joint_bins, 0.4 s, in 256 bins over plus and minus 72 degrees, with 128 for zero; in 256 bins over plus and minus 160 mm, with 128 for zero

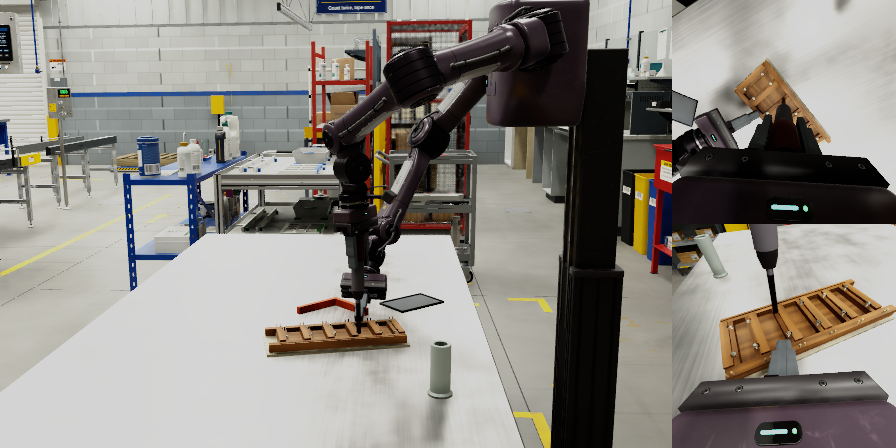R joints 41 9 -114 39 8 33 -130, 437 73 801, 8 85 -51, 100 -9 1, 0. L joints 74 35 -104 91 -71 -12 -64, 432 165 956, -6 4 -100, 50 87 0, 34. Torso joints 926. Base. Camera 343 1708 1336, 9 -98 -19, -100 -9 -1

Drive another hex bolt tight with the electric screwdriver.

128 128 128 128 128 128 128 0 128 128 128 128 128 128 128 0 128 128 128 128
